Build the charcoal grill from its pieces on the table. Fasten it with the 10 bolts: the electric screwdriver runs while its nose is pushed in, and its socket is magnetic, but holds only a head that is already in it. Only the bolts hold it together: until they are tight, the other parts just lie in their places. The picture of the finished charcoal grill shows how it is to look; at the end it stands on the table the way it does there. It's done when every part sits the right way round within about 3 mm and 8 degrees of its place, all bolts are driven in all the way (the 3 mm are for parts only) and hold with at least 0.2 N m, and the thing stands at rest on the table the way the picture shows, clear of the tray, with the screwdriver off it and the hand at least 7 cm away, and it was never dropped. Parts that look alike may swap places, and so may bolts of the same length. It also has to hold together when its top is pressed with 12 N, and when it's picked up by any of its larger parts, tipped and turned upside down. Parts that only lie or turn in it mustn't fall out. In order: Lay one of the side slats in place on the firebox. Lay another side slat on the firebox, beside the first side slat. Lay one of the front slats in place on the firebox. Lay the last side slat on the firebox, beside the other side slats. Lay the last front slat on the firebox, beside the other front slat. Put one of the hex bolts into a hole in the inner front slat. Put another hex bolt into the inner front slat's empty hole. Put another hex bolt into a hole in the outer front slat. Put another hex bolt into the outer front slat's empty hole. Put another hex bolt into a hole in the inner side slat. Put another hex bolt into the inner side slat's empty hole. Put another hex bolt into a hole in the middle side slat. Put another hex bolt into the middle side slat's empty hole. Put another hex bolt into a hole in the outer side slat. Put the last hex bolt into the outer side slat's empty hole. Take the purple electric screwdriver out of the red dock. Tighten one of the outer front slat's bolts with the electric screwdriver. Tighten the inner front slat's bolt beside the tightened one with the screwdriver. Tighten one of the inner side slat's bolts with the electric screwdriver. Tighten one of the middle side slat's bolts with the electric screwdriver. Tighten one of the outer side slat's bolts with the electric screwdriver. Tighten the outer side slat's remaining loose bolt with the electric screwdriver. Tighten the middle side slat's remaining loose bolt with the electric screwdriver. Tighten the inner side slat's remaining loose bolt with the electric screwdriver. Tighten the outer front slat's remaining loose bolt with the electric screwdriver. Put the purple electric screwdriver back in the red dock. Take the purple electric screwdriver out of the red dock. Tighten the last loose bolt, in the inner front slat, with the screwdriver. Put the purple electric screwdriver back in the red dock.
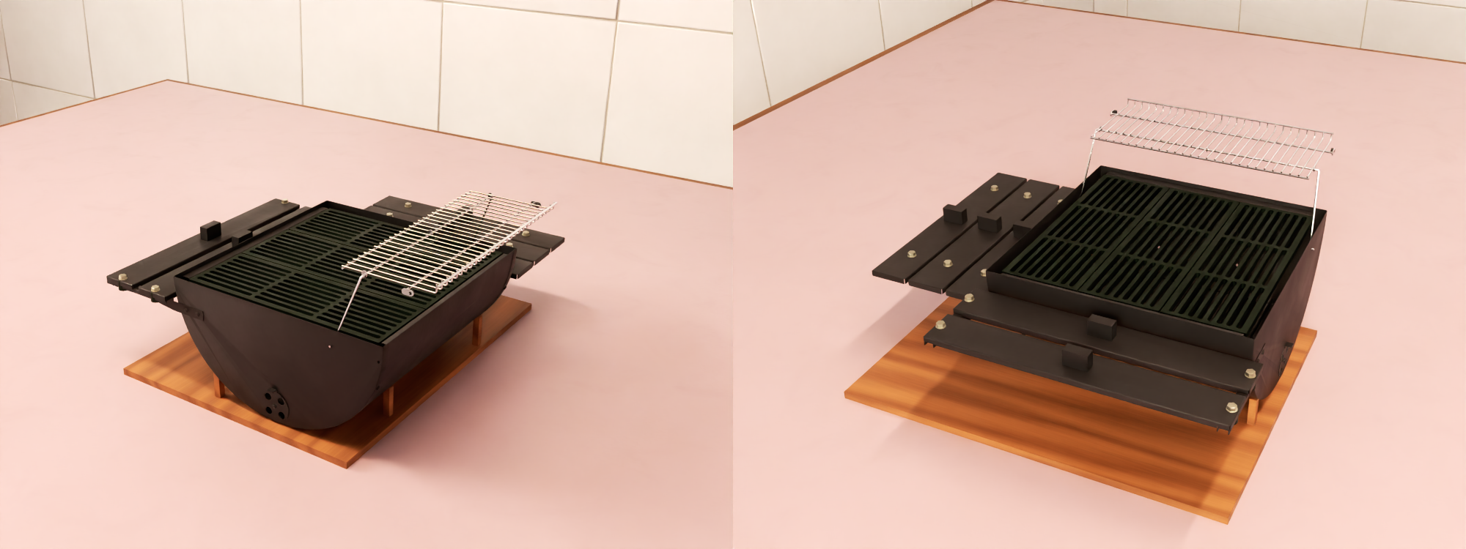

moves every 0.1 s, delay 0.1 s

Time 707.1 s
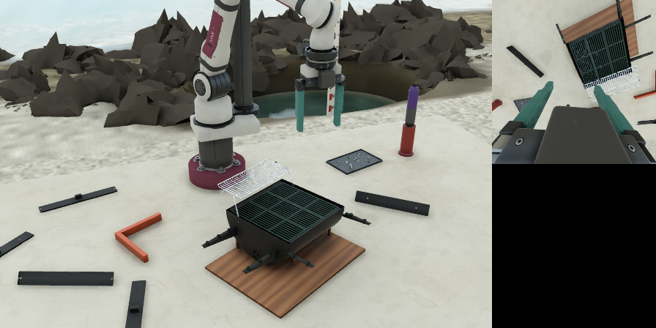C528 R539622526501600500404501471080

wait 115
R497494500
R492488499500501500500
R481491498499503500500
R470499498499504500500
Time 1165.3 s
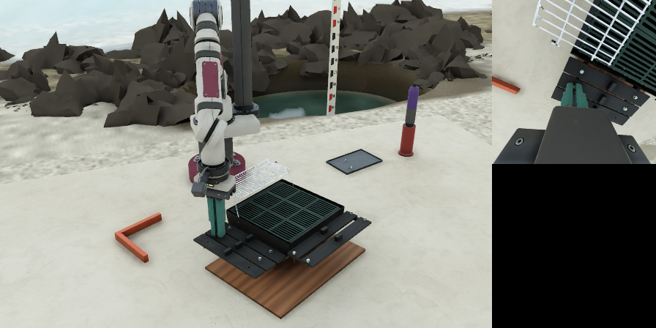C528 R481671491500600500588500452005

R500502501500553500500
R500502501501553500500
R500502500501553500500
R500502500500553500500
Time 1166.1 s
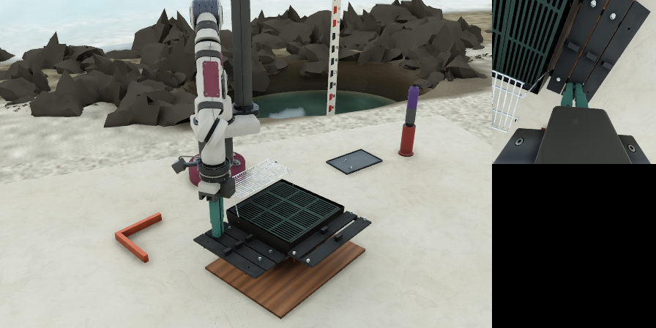C528 R481671492500600500451500413005

R501501500500553499500
R501502500499553499500
R501502500499553500500
R501502500500553500500
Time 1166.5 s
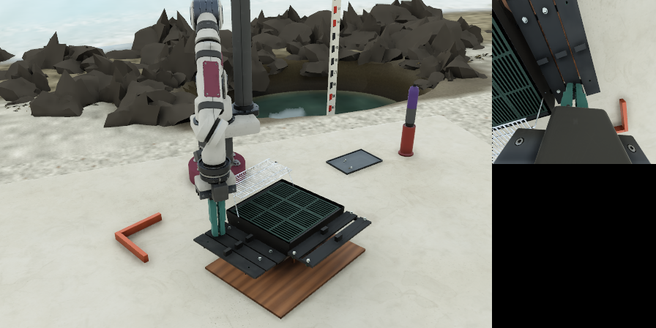C528 R481671493500600499401500484005

R501502500500553499500
R501502500500553499500
R501502499500553499500
R501502499500553499500
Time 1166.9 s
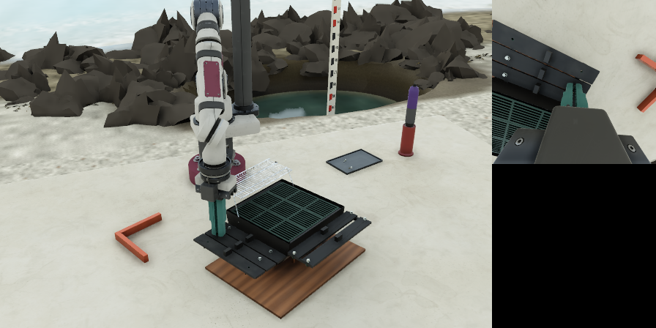C528 R481671493500600500414500551005

R501502499499553500500
R501502499499553500500
R501502499499552499500
R501502499499553499500
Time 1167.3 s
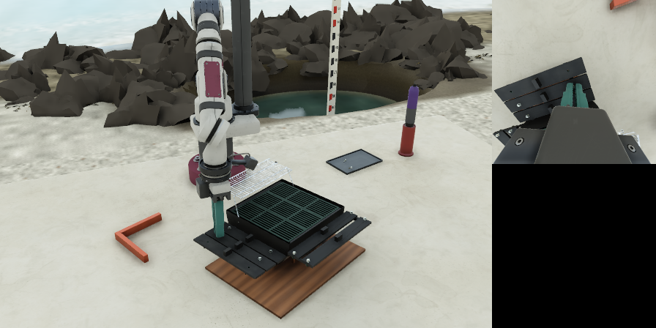C528 R482671492499600500476500597005

R501502499500553500500
R500502499500552500500
R500502499499553500500
R500502499499553500500
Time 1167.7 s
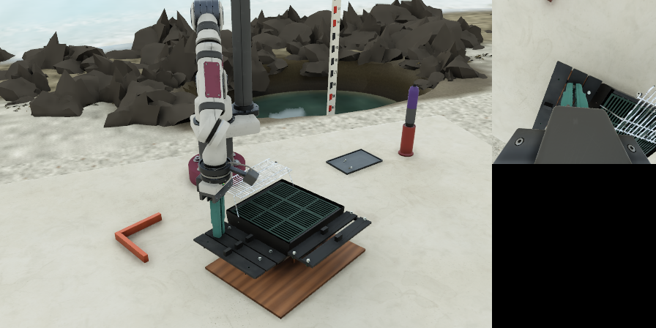C528 R482671492499600500552500585005

R500502500499553500500
R500502500499553500500
R500501500500546500500
R500499500500527500500
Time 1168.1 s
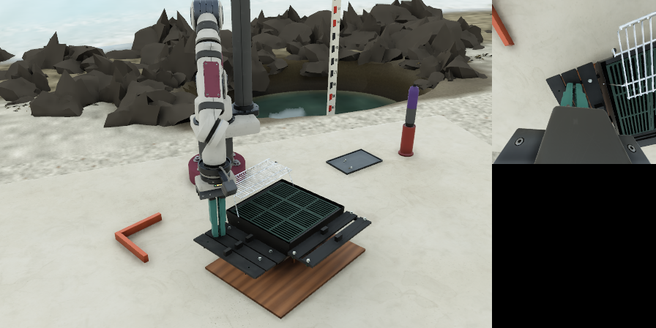C528 R481671492499600500597501522005

R501498500
hold
hold
hold
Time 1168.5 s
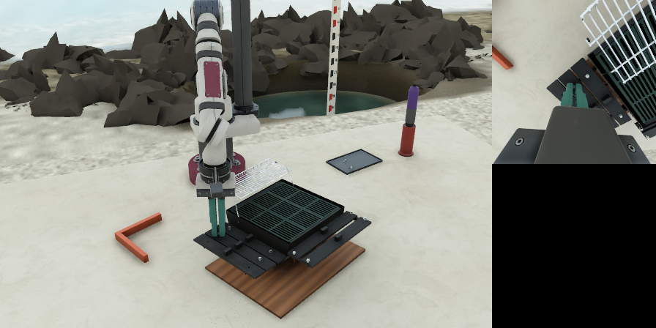C528 R481671491499600500600501499005

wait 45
R501498500500500499514
R501498500500500499505
hold
hold
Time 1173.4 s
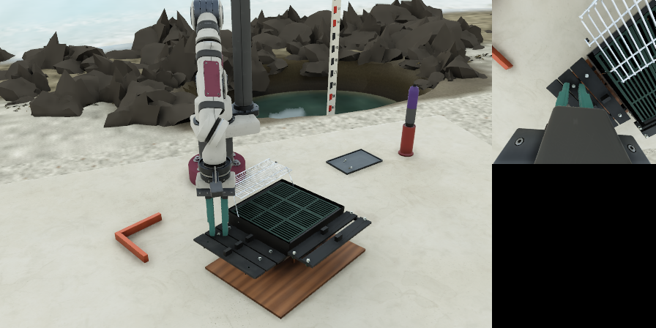C528 R481671491499600500600501499017

R499496500
R499487500
R500478501500499500500
R502470503500498500500
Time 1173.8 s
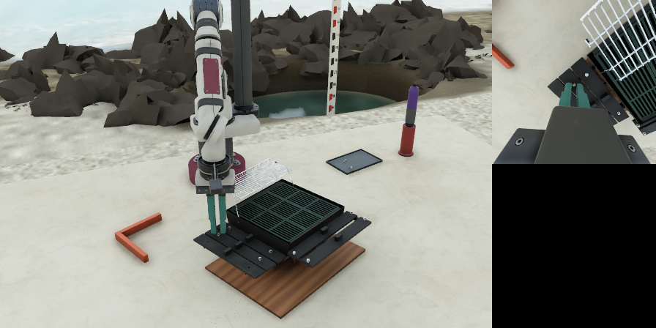C528 R481668492500600500600500499009

R505464506501496500500
R510460511501493500500
R515460517501490500500
R518464525502486500500
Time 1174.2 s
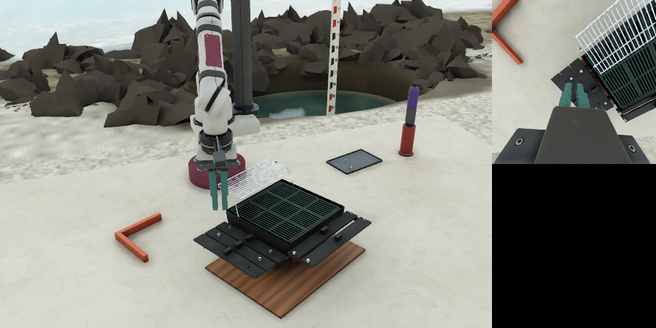C528 R484653494500600500600500505009

R522470530502482500500
R525479534503479501500
R527486536503478501503
R529492538503477500500
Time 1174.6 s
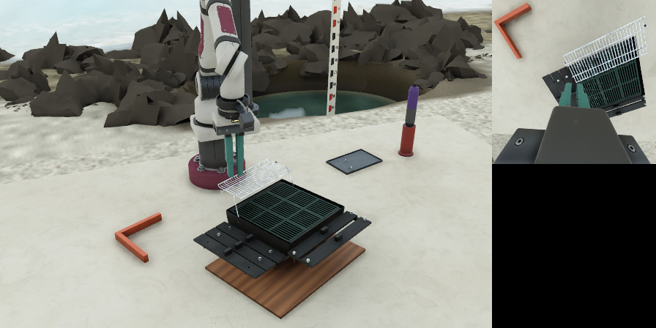C528 R493640507498600501595501530009

R529497539503477500500
R528501539503477500500
R529504538503477500500
R530506536503477501500
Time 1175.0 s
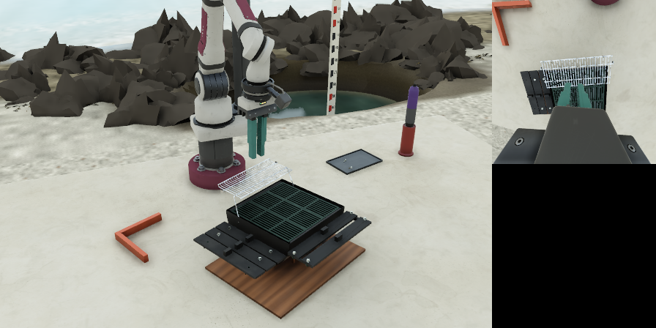C528 R505638523496600502579502561012

R529507536503477501500
R529510537502477500500
R529512538502477500500
R529512538502478500500
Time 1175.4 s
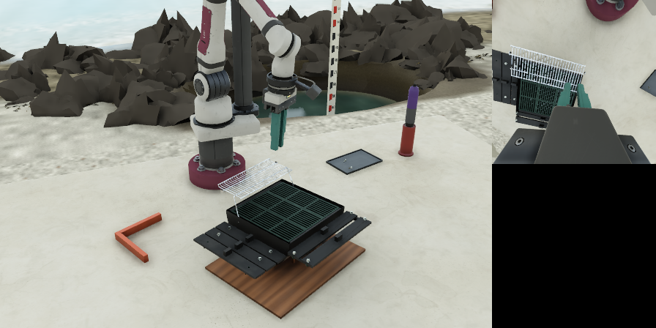C528 R518641539493600502554502584012

R530513538502478500500
R530515539502478501500
R529516539502478501500
R529518537502478500500
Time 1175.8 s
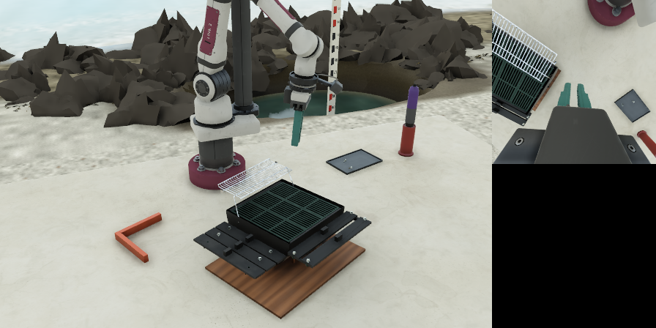C528 R531646555489599500523502597012

R528519536502479500500
R527519536502479500500
R527519535502479500500
R527519535501478500500
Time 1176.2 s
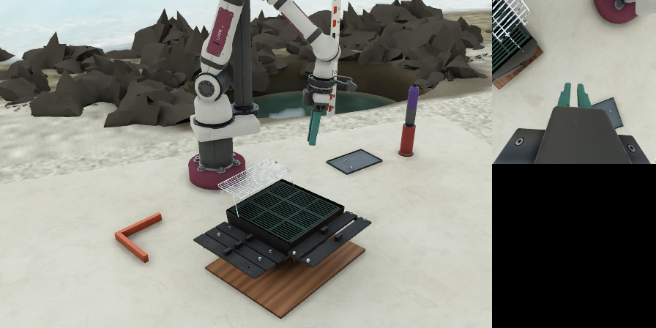C528 R543654571487599497490502600012

R527520535501478500500
R526521534501479500500
R525522534501479500500
R525523535501480500500
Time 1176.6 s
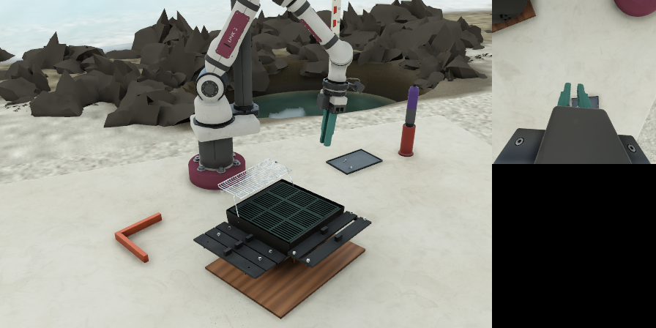C528 R554663586487599493459501591012

R525524535501480500500
R524523533500481500500
R523522530500483500500
R521522525501485500500
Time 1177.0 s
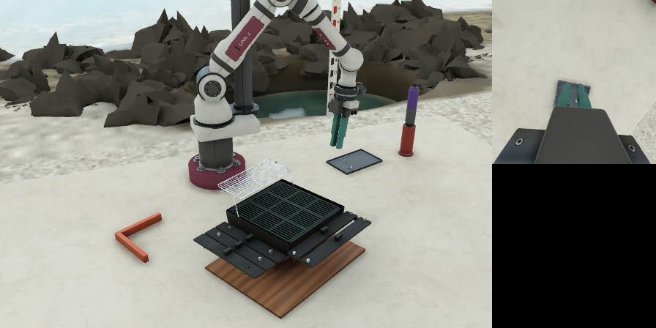C528 R564673601488599488434501575012

R519522521501486500500
R515520518501489499500
R510519514501492499500
R506518508500495499500
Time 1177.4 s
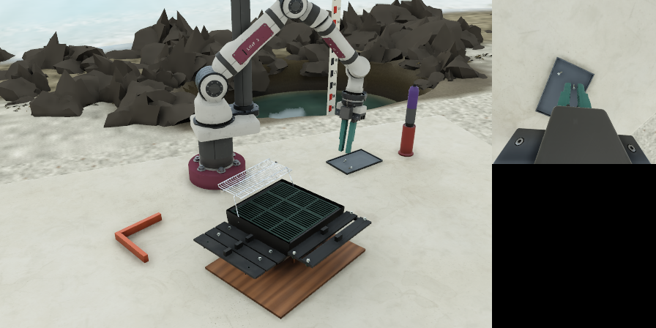C528 R572682610489598485420500561012

R503514504
hold
hold
R500500500
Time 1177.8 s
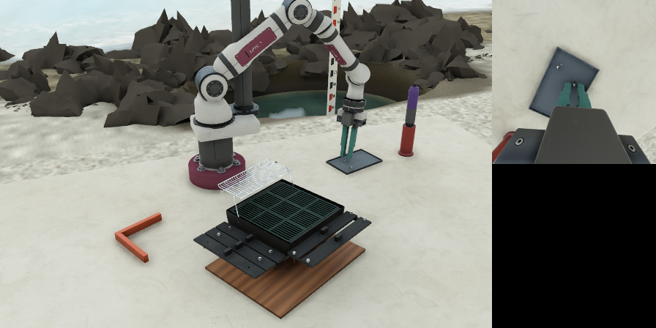C528 R574687612490598485418501557012

hold
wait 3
R500503501
R500507501
R499508501
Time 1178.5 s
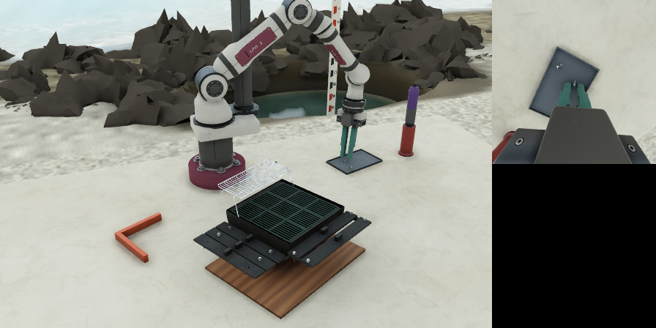C528 R574688613491598485418501557012

R499505500
R500503500
hold
hold
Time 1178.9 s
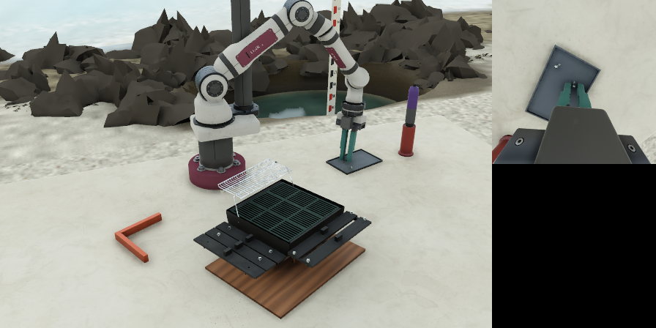C528 R573690613491598485418501557012

R501501500500500500495
hold
hold
R500501500500500500497
hold
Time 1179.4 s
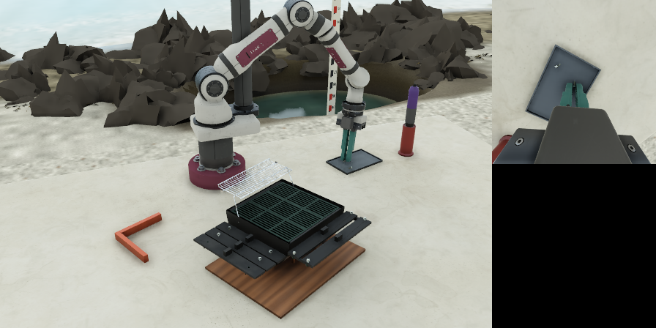C528 R574690613490598485418501557007

hold
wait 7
R500495499500499500500
R499486498500497501500
R497481494499490504500
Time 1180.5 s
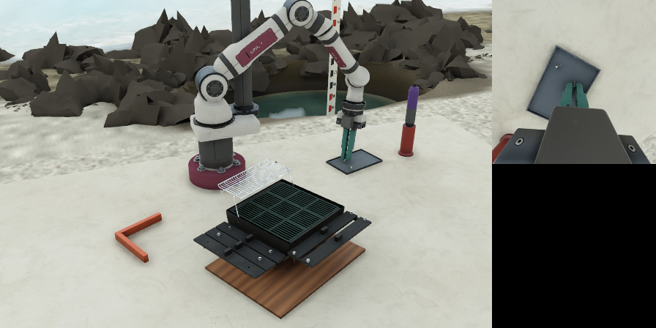C528 R574688612490598485417501556006

R495483489498480508500
R493487484498472512500
R490491481498468515500
R489493479498465517500
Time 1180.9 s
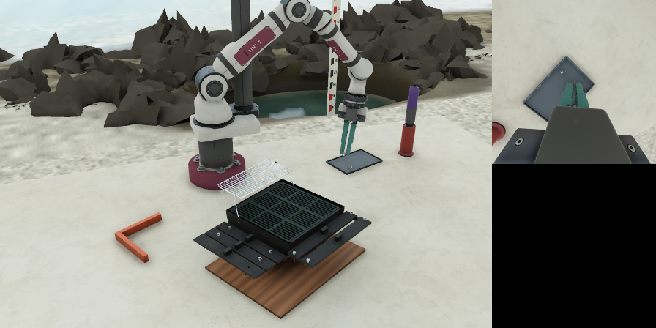C528 R571681607484596479404489526006

R489494479498464518500
R488495479499465519500
R488496478500466520500
R488497478501466522500
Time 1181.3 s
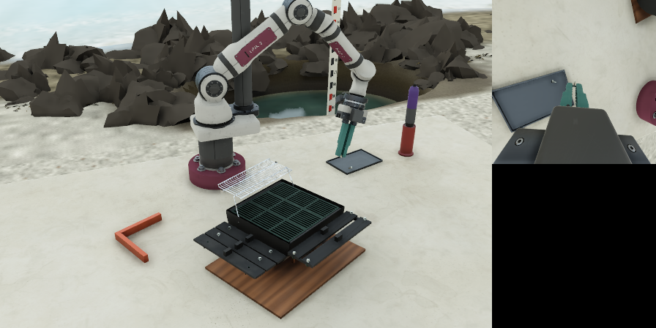C528 R566679598473590466410464475006

R488498477502467523500
R488498477503468524500
R489498477504469525500
R489499477504469526500
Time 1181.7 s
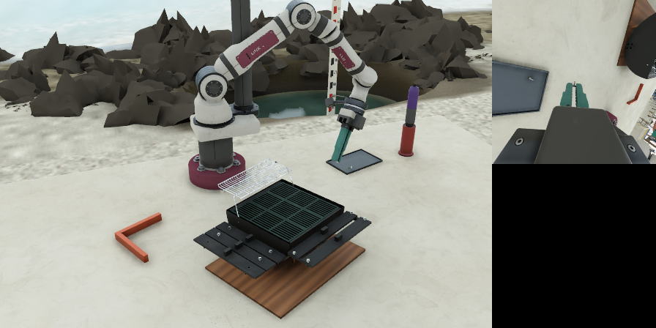C528 R560678588463581454450442436006

R489499477505470526500
R489501476506471528500
R490502476506473529500
R490503477506474529500
